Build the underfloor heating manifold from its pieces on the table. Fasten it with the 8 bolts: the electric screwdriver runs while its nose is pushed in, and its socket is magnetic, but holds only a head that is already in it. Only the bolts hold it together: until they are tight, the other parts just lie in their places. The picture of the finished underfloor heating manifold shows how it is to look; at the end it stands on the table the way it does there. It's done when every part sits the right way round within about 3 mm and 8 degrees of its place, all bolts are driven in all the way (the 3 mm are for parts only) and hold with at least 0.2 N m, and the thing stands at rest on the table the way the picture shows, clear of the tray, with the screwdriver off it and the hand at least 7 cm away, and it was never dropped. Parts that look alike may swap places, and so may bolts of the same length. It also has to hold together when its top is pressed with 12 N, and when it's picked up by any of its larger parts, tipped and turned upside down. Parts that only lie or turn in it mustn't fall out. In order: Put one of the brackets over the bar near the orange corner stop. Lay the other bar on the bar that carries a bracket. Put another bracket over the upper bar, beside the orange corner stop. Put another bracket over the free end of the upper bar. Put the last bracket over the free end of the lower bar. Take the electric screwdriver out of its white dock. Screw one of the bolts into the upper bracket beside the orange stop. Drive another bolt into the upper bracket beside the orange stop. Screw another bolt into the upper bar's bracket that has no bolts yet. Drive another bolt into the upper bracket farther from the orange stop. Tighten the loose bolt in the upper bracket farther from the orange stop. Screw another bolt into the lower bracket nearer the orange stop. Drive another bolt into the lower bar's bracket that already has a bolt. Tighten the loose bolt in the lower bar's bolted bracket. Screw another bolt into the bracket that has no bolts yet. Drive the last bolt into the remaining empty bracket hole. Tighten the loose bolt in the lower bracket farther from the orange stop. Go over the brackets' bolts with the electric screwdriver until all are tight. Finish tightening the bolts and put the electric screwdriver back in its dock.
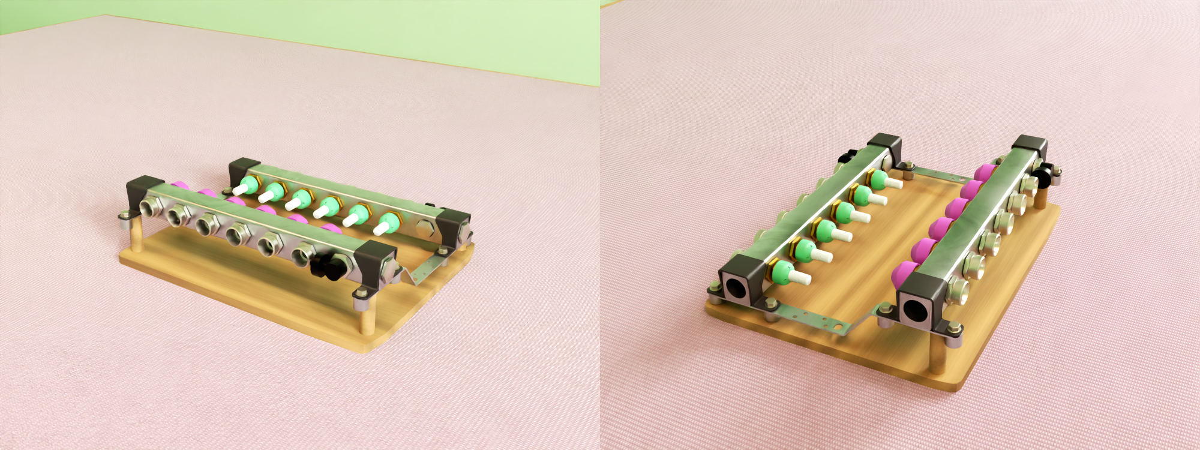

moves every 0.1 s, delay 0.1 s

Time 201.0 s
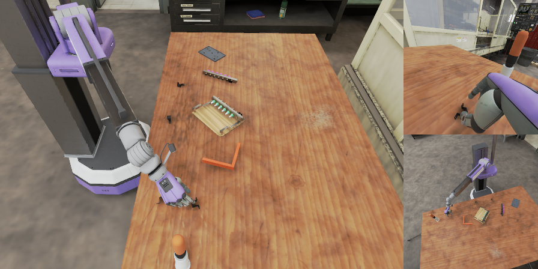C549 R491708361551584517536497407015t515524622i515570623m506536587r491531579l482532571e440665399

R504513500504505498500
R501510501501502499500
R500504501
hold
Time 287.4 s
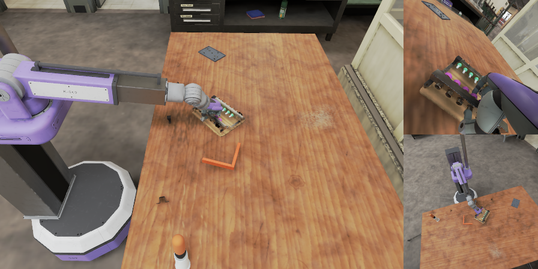C549 R509715466499600499576502565016t517522605i517574606m507533570r492529564l483531556e466660444

R499499499t500499500i500501500r500500499
Rt500498501i500502500r500500499
R499495499t499494502i499506501m500500504r500500503l500500502
R499491499m500501510r500501505l500500505
R499484499t499497500i499503500m500502511r500501506l500500509
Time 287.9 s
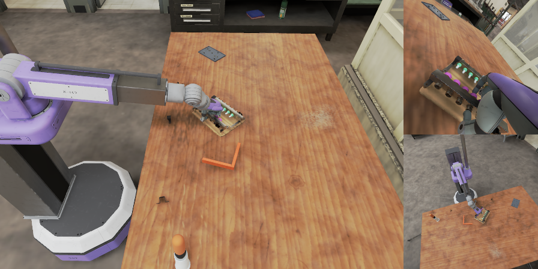C549 R509714466499600499576501565022t517519607i517579606m507533572r492529566l483531557e466659443

R500478500i500499499m500502510l500501510
R500478500m500502507r500500506l500501506
R499484500499500500500i500499499m499502505r499500505l499502504
R499490499r499501503l500501502
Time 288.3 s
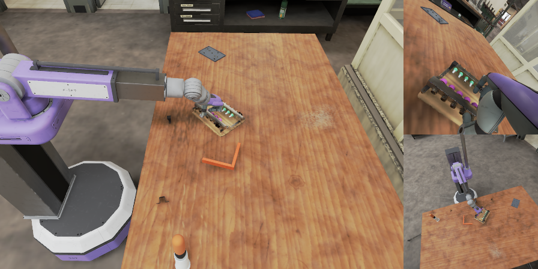C549 R509706466499600498576502565025t516517607i516579606m507535585r492530575l482532567e466653444

Rr499501502l500501502
Rr500501502
Rr500501502
Rl500500501
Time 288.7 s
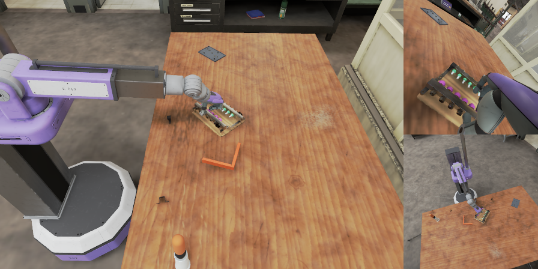C549 R509705466499600498576502565026t516517607i516579605m506536586r491531578l482533569e466652444

Rl500500502
Rt500499501i499501502
Rt501495507i499507509
Rt502486512i499516513
Rt500479513i500520510
Rt498480509i501516505
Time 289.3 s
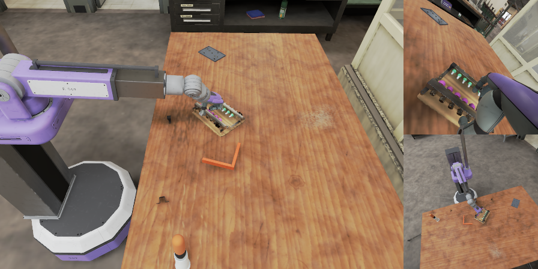C549 R509705466499600498576502565047t517504618i515595618m506536586r491532578l482533570e466652444

Rt498487504
Rt499493501i500503500
hold
hold
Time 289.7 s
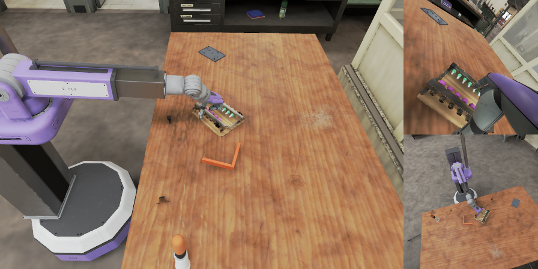C549 R509705466499600498576502565065t515490622i515603619m506536586r491532578l482533570e466652444

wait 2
R499495500
R499490500t500502500i500499501
R497483499500499499500t500504500i500497501r500500499l501500500
R493479499500497499500t500511502i500490503m501499498r500499497l501499499
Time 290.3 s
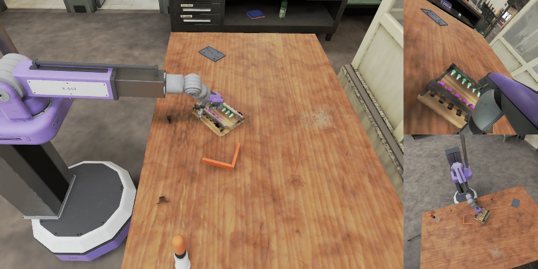C549 R509703466499600498576502565064t515491622i515603619m506536586r491532578l482533570e465649444

R489484500500495499500t500525502i500477504m501498496r500499496l501499497
R487494501501493499500t501533499i501470503m501498496r500499496l501499496
R486500501501492499500t502539493i502463498m500498496r500499496l502499496
R485502501500491500500t503535487i504464493m500498496r500499496l502500496
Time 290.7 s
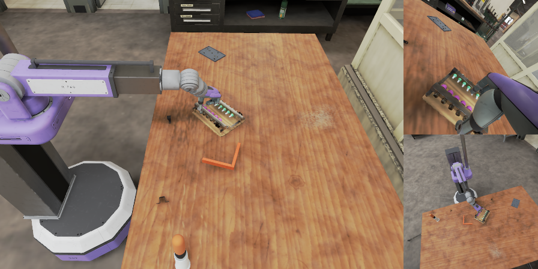C549 R505698466501600499571500571021t516519624i516576623m507534582r491531575l482531566e462646443

R484502501500491500500t499482500i499517500m500501503r500501503l500500504
R484502500500491499500t498476504i497524503m500503506r500501503l500500504
R483503500500490499500i497525503
R482503501500489499500t499491500i499501499r500500502l499502503
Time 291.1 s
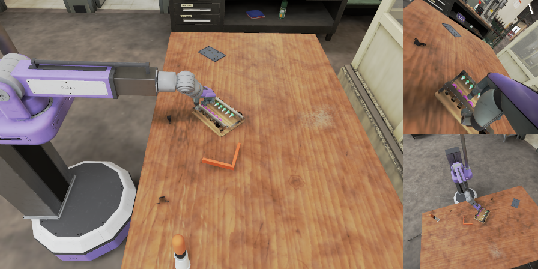C549 R498699467502600498561500579026t515517622i516579623m507535585r492531577l483531568e458647442

R480503501500489499500t500500499i500499500
R478503501500488499500t500505500i500498500
R476504501500486499500t500506500i500496500l500500501
R473505502500483499500t500508500i500497500
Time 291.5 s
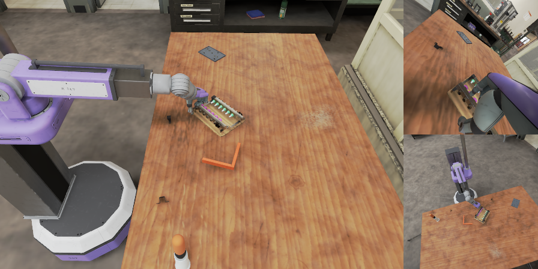C549 R490701467504600498547499588027t515516622i515579623m507536586r492531578l482533570e453649440

R470505502500482498500t500507500
R469505503500482498500t500500501i500496500
R468505503500482498500t500499500i500495500
R468506502500481499500t500501500
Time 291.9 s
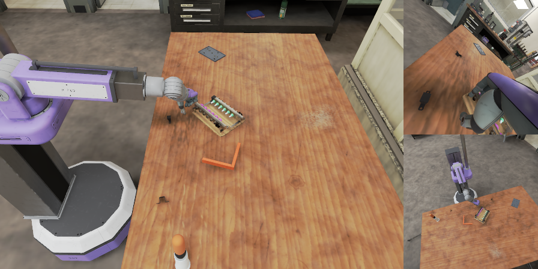C549 R477704469508600500520499598019t515521622i515573623m507536586r492531579l482532570e446651440

R468506501500481499500t500506498i500494499r500500499
R470507501500481499500t500503500i499500500
R474510501499484499500t500501500
R479514501499488499500
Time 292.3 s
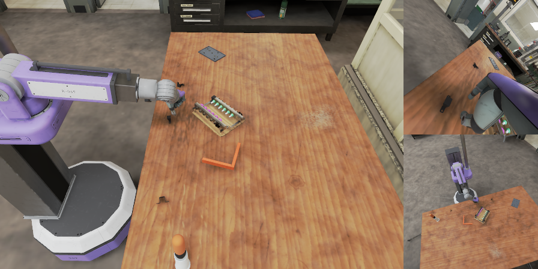C549 R466707469510599502497499600014t515524622i515570623m507536586r492531578l482532570e440654440

R486514500500493500500
R493512499
R498507499
R500502499
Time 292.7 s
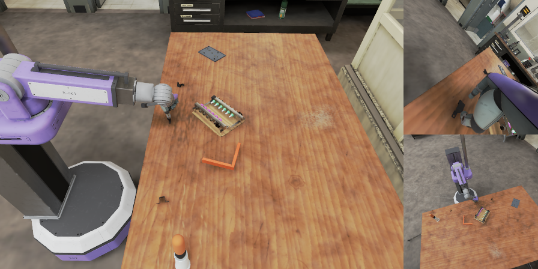C549 R461712469510599502488499599015t515524622i515572623m507536586r492531578l482532570e438658440

hold
hold
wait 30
R499501499
R499504499
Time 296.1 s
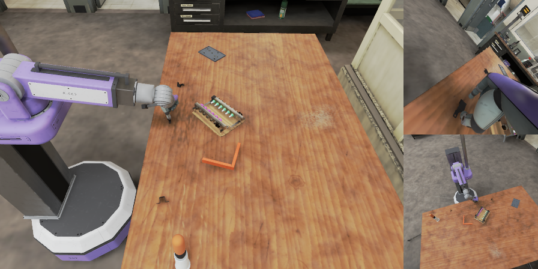C549 R461713469510599502488499599015t515524622i515572623m507536586r492531578l482532570e438658440

R500507499
R500510499
R499511499
R499509499
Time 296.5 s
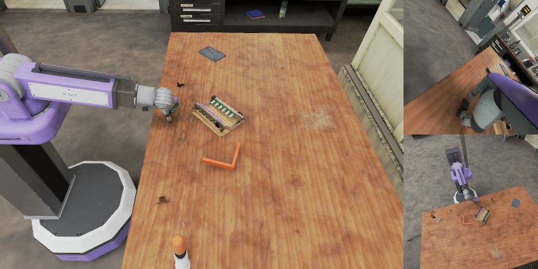C549 R461717469510599502488499599015t515524622i515572623m507536586r492531578l482532570e439661440

R499506499
hold
hold
Rt500501500i501495500
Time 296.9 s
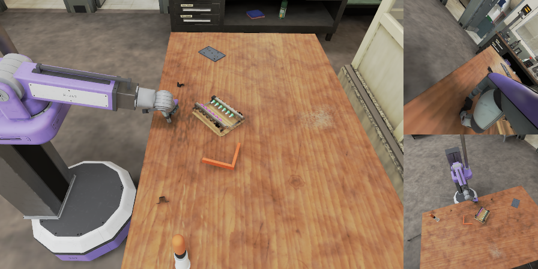C549 R461719469510599502488499599015t515524622i515572623m507536586r492531578l482532570e438663440

Rt500505500i501491499
hold
Rt500504500
Rt500504500i500499500
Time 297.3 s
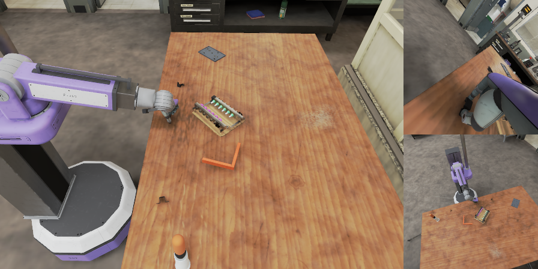C549 R461719469510599502488499599007t515528622i516563622m507536586r492531578l482532570e438663440

Rt500504500i500501500
Rt500505500i500500501
Rt500499500i500497500
Rt500502500i500498500
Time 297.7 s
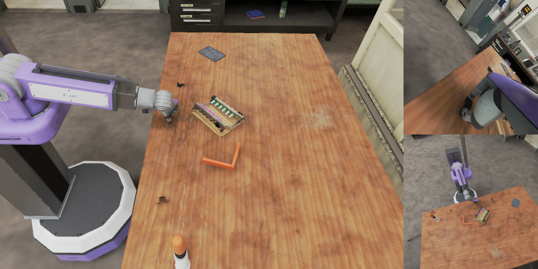C549 R461719469510599502488499599005t515531622i515564623m507536586r492531578l482532570e438663440

Rt501507498i501493499m500499498r500500498l501500499
Rt502514496i502489498m500498496r500499496l502499496
Rt502515495i502487497m500498496r500499496
Rt501516495i502486497m500498496r500499496l502499496
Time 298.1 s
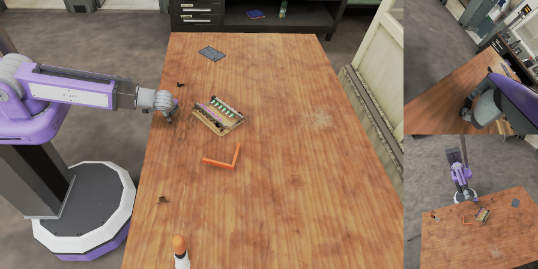C549 R461719469510599502488499599002t515532622i516562622m507535583r492530575l483531567e438663440

Rm500498496r500499496l501499496
Rm500499496r500499496l501499496
Rm500499496r500499496l501499496
Rm500499496r500499496l501500497
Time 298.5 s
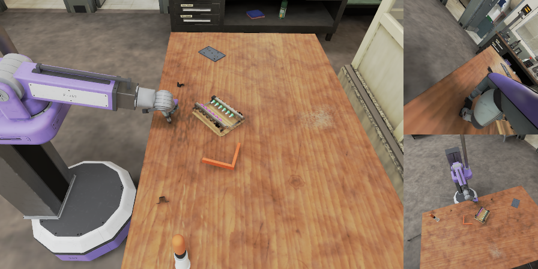C549 R461718469510599502488499599001t515531622i516562622m507533578r492529571l484530561e438663440

Rm500499496r500499496l501500497
Rt502516495i502488497m500499496r500499496
Rm500499496r500499496l500500498
Rr500500496l500501499
Rm500500497l500501499
Rl500501499
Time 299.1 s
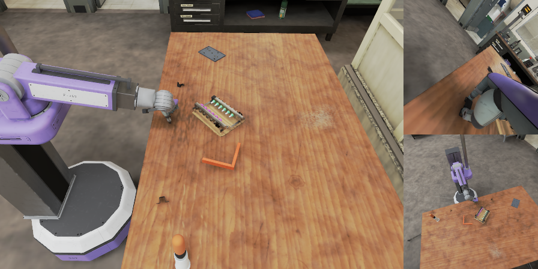C549 R461718469510599502488499599000t515532622i516562622m507532570r492529565l483531557e438663440

Rt502516494m500501498r500501498
Rr500501498
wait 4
Rt503516495
hold
Rt503516494
hold
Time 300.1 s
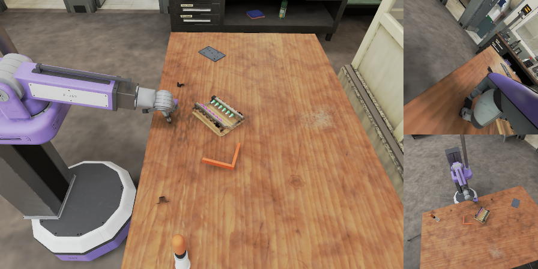C549 R461718469510599502488499599000t515532622i516562622m507532570r492529564l483531556e438663440

hold
hold
hold
R500495500
R501489499
